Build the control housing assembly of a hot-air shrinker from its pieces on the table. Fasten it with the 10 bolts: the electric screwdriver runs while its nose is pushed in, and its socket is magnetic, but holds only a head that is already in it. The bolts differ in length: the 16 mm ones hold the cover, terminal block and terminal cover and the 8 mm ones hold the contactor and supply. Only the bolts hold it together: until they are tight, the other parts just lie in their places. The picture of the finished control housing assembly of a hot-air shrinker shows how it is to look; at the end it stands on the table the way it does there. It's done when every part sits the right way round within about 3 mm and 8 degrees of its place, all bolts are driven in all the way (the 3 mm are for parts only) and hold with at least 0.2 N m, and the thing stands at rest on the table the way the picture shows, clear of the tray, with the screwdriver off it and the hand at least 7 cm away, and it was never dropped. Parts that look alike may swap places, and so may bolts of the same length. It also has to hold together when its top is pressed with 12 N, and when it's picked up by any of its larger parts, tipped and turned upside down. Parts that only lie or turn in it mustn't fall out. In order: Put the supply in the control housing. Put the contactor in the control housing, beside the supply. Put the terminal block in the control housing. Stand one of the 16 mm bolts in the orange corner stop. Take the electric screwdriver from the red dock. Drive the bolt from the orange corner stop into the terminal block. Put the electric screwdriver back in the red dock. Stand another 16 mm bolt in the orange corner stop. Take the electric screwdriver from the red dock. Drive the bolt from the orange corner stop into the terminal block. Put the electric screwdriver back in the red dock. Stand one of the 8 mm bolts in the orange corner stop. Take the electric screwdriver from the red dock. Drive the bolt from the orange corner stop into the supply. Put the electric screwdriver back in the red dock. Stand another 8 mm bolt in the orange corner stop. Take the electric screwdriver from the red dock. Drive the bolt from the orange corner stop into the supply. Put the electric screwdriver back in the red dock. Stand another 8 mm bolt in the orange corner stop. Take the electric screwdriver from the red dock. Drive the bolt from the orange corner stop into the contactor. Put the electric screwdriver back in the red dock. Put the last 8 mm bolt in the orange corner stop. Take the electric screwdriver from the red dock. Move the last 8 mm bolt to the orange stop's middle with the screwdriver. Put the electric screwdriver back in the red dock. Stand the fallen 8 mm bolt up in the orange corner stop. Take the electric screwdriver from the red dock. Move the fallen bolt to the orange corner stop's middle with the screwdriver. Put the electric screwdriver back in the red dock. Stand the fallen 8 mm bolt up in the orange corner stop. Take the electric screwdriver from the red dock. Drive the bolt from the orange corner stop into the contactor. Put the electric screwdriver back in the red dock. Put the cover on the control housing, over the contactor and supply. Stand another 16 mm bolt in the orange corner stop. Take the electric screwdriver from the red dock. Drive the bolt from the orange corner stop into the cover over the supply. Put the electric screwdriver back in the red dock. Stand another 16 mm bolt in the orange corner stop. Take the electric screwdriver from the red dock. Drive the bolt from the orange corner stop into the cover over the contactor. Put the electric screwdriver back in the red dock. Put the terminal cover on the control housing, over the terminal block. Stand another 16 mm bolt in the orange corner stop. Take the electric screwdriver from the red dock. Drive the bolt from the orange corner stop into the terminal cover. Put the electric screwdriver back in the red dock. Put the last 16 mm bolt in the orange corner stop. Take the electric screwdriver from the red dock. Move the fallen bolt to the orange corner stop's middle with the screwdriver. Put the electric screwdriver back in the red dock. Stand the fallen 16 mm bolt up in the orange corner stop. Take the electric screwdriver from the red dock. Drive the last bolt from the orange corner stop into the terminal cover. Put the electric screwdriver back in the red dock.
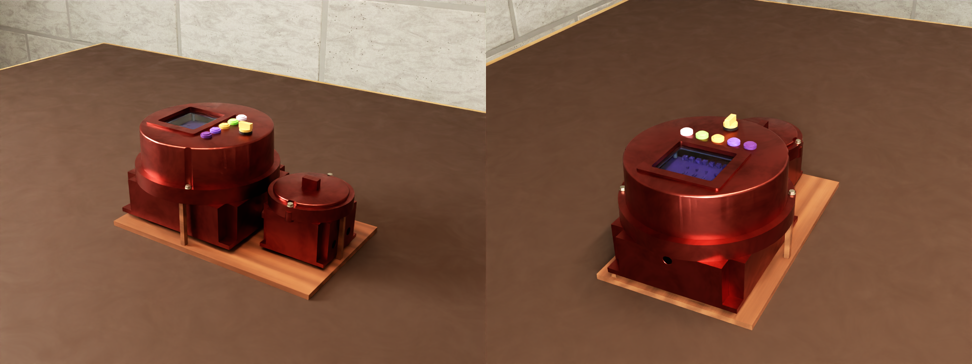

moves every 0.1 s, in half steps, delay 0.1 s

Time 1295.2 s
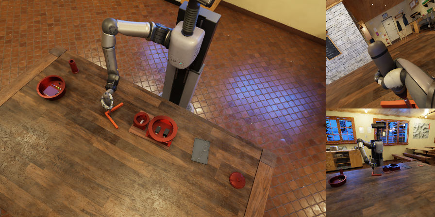C558 R452754401548520415413499450000t513538602i517546603m504540603r490544601e451680479

hold
hold
hold
hold
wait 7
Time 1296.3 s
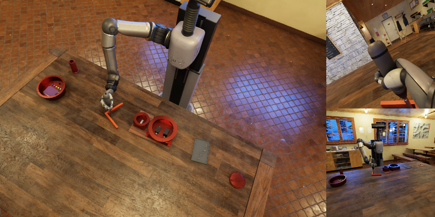C558 R452754401549520415413499450000t513538602i517546603m504540603r490544601e451680479

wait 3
Rt500503500
hold
Ri500494498
Rt500503499
hold
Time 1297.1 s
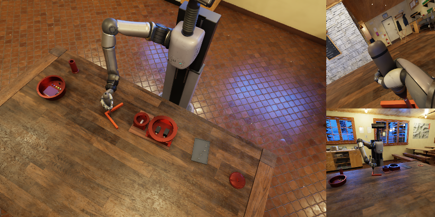C558 R452754401549520415413499450000t513538602i518546604m504540603r490544601e451680479

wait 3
R503498501
R504498500
R507498500
R509498499
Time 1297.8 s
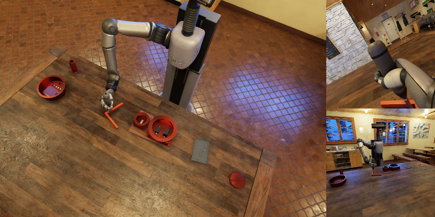C558 R452754401548520415413499450000t513538602i518546604m504540603r490544601e451680479

R509498499
R511498498r500499500
R512498497
R514498496
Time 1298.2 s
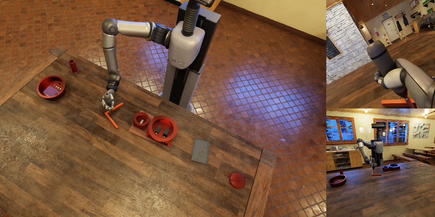C558 R453754401548520415413499450000t513538602i518546604m504540603r490544602e451680478

R514496496
R514496496r500498499
R516496495
R515496493
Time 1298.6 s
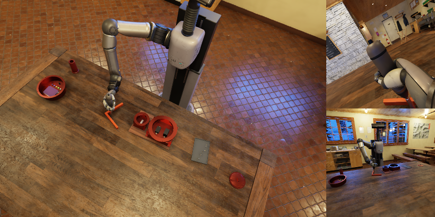C558 R455754400549520415413499450000t513538602i518546604m504540603r490543601e452680477

R515496493
R513496494
R514496496
R514498496
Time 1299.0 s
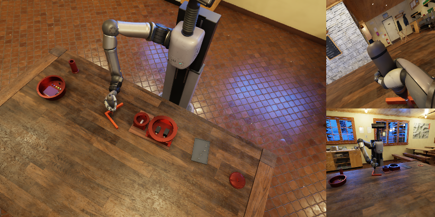C558 R457754399549520415413499450000t513538602i518546604m504540603r490543601e452680476

R515498498
R515498498
R515498498
R515498498
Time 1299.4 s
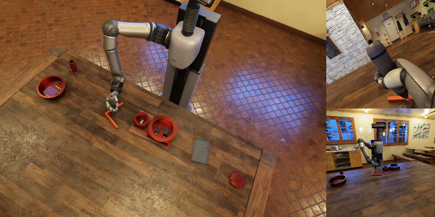C558 R459754398548520415413499450000t513538602i518546604m504540603r490543601e452680475

R515498498
R517496497
R517496497
R517498497
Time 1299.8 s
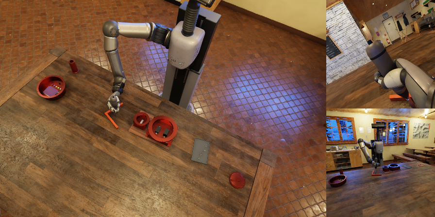C558 R462754398548520415413499450000t513538602i518546604m504540603r490543601e453680474

R516498499r500499499
R516498499
R516498499
R514498500
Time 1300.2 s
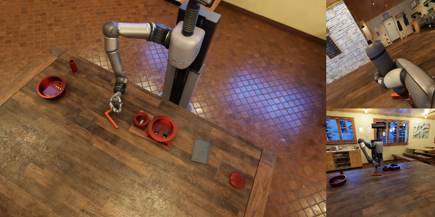C558 R464754397548520415413499450000t513538602i518546604m504540603r490542600e453680473

R513498502
R514498503
R512496504
R510496505
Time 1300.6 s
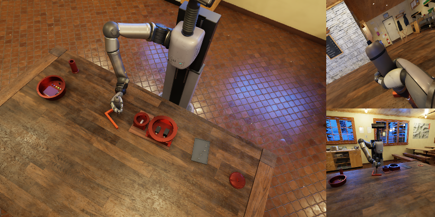C558 R466754397549520415413499450000t513538602i518546604m504540603r490542600e453681473

R509498506
R507498507
R506498510
R505498511500500500500
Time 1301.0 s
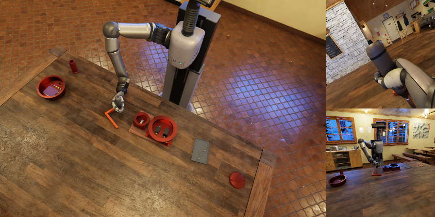C558 R467754398548520415413499450000t513538602i518546604m504540603r490542600e453681473

R503498512
R503498512i499494498
R504498514
R504496514
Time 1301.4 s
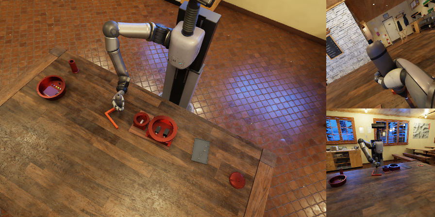C558 R468754400548520415413499450000t513538602i518546604m504540603r490543600e453681474

R502498511
R501498506
hold
hold
hold
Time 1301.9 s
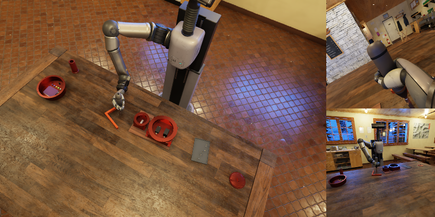C558 R468754402549519415413499450000t513538602i518546604m504540603r490542600e452680475

hold
hold
Rr500499499
R503496501
R503492501
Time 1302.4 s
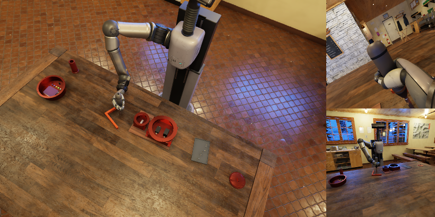C558 R468754402549520415413499450000t513538602i518546604m504540603r490542600e452680475

R503486501t500504499
R502478499t500503499r500503502
R501472497
R500466496
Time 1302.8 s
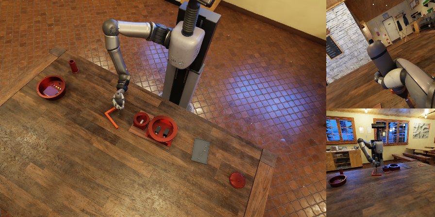C558 R468752402549520415413499450000t513538602i518546604m504540603r490542600e452679476

R500464496
R500466496
R498470497
hold
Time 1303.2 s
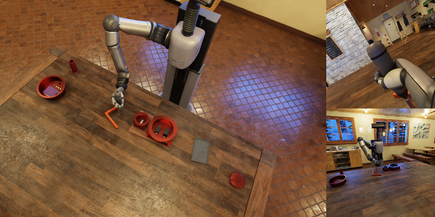C558 R467747401549519415413499450000t513538602i518546604m504540603r490545601e453674478

R502490499
R503496501
R503496501
hold
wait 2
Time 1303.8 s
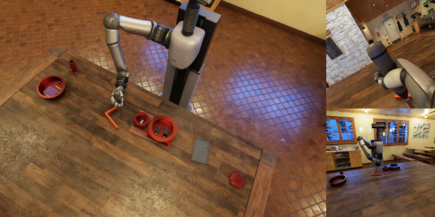C558 R467744401549519415413499450000t513538602i518546604m504540603r490545601e454672479

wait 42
Ri499493497
hold
hold
hold
hold
hold
hold
hold
hold
hold
hold
hold
hold
hold
hold
hold
hold
hold
hold
hold
hold
hold
hold
hold
hold
hold
R495494508501502502500
R484490517501504502500
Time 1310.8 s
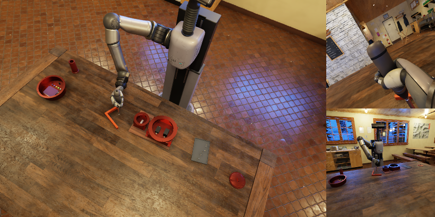C558 R467744401549519415413499450000t513538602i517546604m504540603r490545601e454672479

R471480532501506502500
R457472545500510500500
R444466561500512500500
R431464571500516500500
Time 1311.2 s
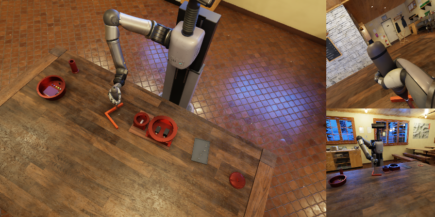C558 R462742406545520413411499453000t513538602i517546604m504540603r490545601e454670485

R424466578500516500500t499504499
R420468580500518500500
R416468580500518500500
R416470580499518498500t500504499e524462520
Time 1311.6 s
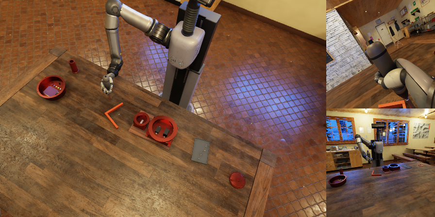C558 R448736419537519409407499462000t513538602i517546604m504540603r490545601e456663497

R414472582498518501500i500494498e528462485
R416474580498518501500e523470476
R417476579500518500500e519478470
R419476578500518500500e512486481
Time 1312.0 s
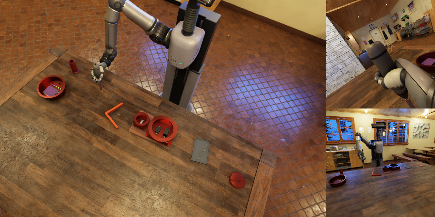C558 R433732434526518405404499473000t513538602i517546604m504540603r490545601e460657498

R419478581500518500500
R419478581500518500500e500502500
R418478584500518500500e496506490
R420478583500518500500
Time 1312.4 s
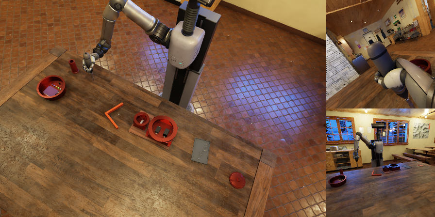C558 R418728449516517403401500484000t513538602i517546604m504540603r490545601e461655496

R421480582500518500500
R420482583500518500500
R418484584500518500500e483522522
R417486582500520500500
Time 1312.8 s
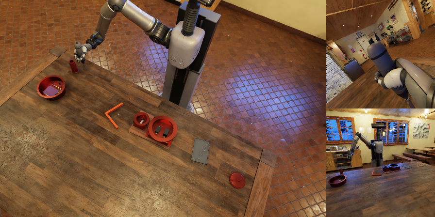C558 R403725464506516402400500494000t513538602i517546604m504540603r490545601e460657498

R416488578500520500500
R417490575500520500500
R424494571500518500500
R432498565500516500500
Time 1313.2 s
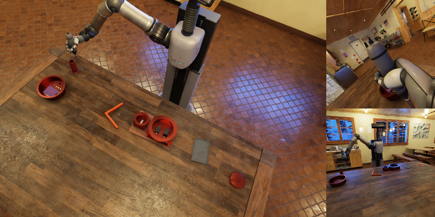C558 R387724479495515401400501505000t513538602i517546604m504540603r490545601e457662503

R447498552500512500500
R461498536500510500500
R479498520
hold
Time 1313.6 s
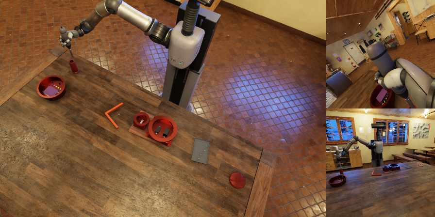C558 R376724489487515402401501513000t513538602i517546604m504540603r490545601e454668507

hold
R502496499
hold
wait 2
R504496500502500499500
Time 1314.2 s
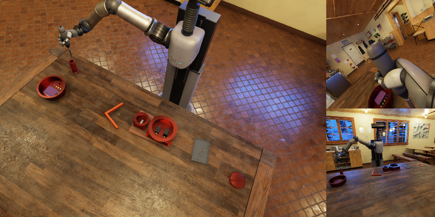C558 R375724491486515402401501515000t513538602i517546604m504540603r490545601e453669508

Ri500493497
hold
R502496499
hold
Ri499494498
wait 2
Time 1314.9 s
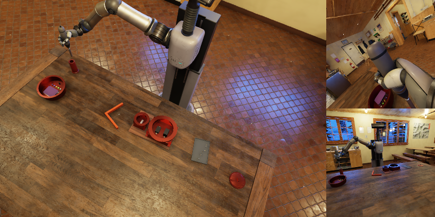C558 R375724491486515402401502515000t513538602i517546604m504540603r490545601e454669508

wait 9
R502498496
R500506488
R498514478t499504499
R498522471
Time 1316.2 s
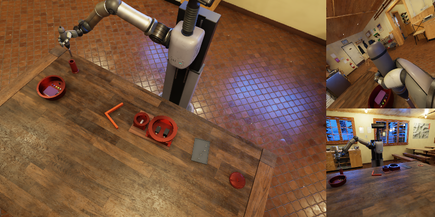C558 R375725490486515402401502515000t513538602i517546604m504540603r490545601e453669508

R499526472e491520494
R500528481
R502530492
R503536498
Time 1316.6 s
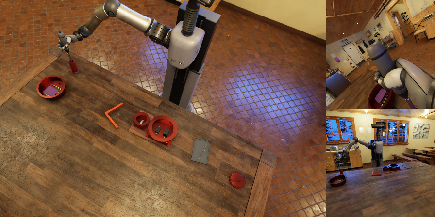C558 R374730485486515402401502515000t513538602i517546604m504540603r490545601e452672507

R503542501
R503546501
R503548501
R502550499
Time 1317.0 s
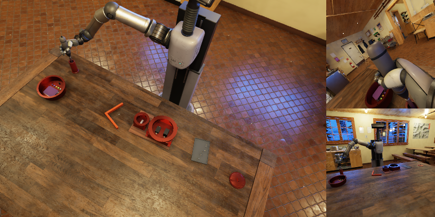C558 R374738485486515402401502514000t513538602i517546604m504540603r490545601e450678510

R502548499
R502542499
R503530501
R503516501
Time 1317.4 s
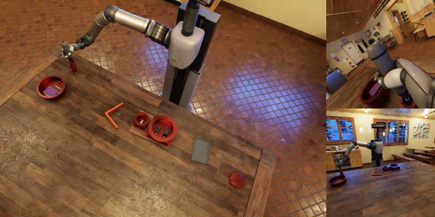C558 R374747485486515402401502515000t513538602i517546604m504540603r490545601e449685513

hold
hold
hold
hold
hold
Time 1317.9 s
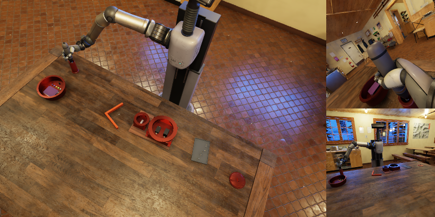C558 R374749485486515402401502515000t513538602i517546604m504540603r490545601e449687514

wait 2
R503498498
R505502497
R506506499
R506506499
R504506500
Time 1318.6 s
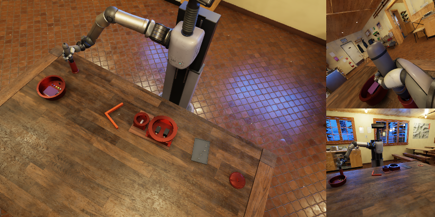C558 R374750485486515402401502515000t513538602i517546604m504540603r490545601e449688515

R503508498
R504510500
R504510500
R504508500
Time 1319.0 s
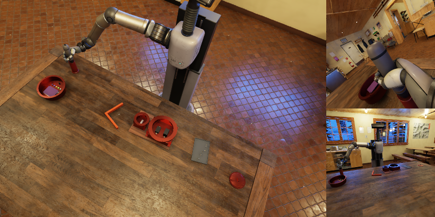C558 R374752485486515402401502515000t513538602i517546604m504540603r490545601e448689516

R502508499
R502496499m500499500
Rr500499500
R502496499
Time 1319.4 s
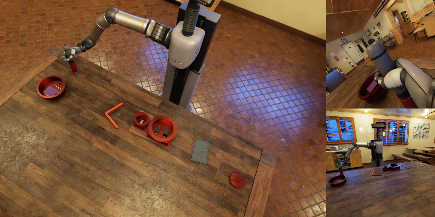C558 R374753485486515402401501514000t513538602i517546604m504540603r490545601e448690516

hold
hold
hold
Rr500499499
hold
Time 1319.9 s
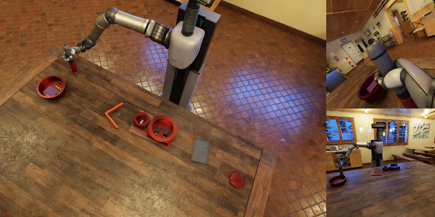C558 R374753485486515402401502515000t513538602i517546604m504540603r490544601e448690516

hold
R503498498500500500500t500504499i500495498
Rt500501499i500498499
Rt500499500i500501500m500501500r500501500
Rt500498500i500502500m500502500r500502500
Rt499496500i500503500m500504500r500504500
Rt499495500i500503500m500505500r500505500
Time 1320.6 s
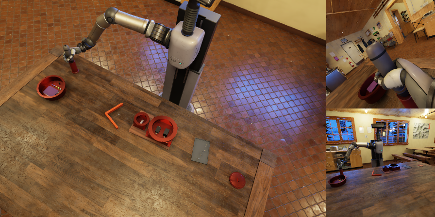C558 R374753485486515402401502514000t514537602i517548604m504540603r490545601e448690516

Rt499486502i500511501m500512502r500511501
Rt499486502i500512501m500513502
Rt500490502i500509501m500512502r500508501
Rt500495501i500501501
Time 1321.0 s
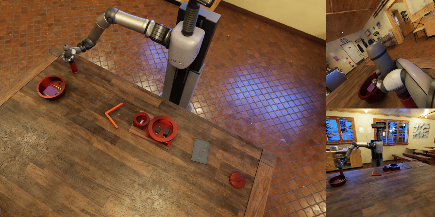C558 R374753485486515402401502515015t513526604i517557605m504551604r490554601e448690516

Rt500497500m499504500r500503500
Rt500490500i500507500m499511500r500510500
Rt500489500r500511500
Rm500508500r500508500
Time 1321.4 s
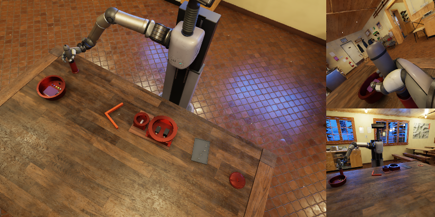C558 R374753485486515402401502515028t512519604i517560606m503560605r490560602e448690516

Rt500496500i500503500
hold
Rt500499500i500501500m500501500r500501500
Rt500491500i500509500m500510500r500510500
Rt500488500i500513500m500513500r500512500
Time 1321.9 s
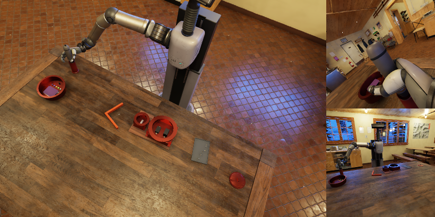C558 R374753485486515402401502515045t512510604i517568606m503568605r490568602e448690516

Rt500489500r500511500
Rr500505500
hold
R503498501
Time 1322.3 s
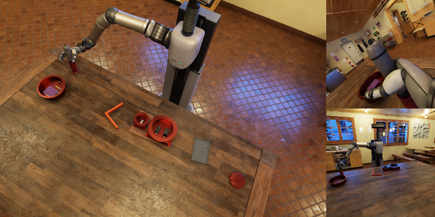C558 R374753485486515402401502515070t512498605i517580606m503580605r490581602e448690516

R503498512
R504498526
R507498550
R512498568
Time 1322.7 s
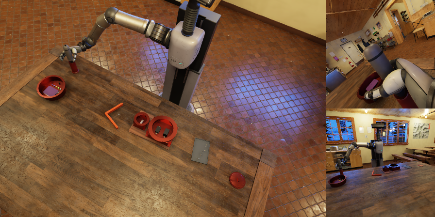C558 R375753488486515402401502515070t512498604i517581606m503581605r490581602e449690516

R513498581
R514498583
R513498570
R509496553
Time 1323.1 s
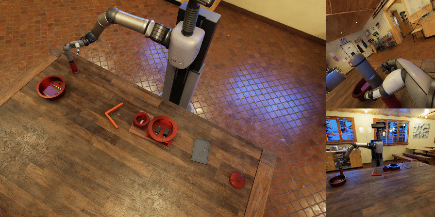C558 R377753502486515402401502514070t512498604i517581606m503581605r490581602e449692519

R506496529
R503498512
hold
hold
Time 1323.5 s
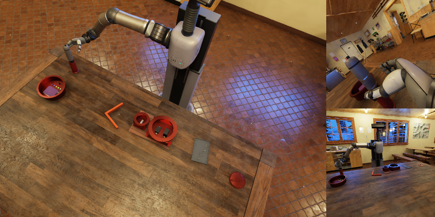C558 R378753507486515402401502514070t512498604i517581606m503581605r490581602e449693521

R502498499
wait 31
Rt500499500i499502500m500494499r500498500
Rt501496500i498505500m500474491r500482498
Rt500494499i496507499m501463476r501459482
Rt500493499i496506498m502465465r502458465
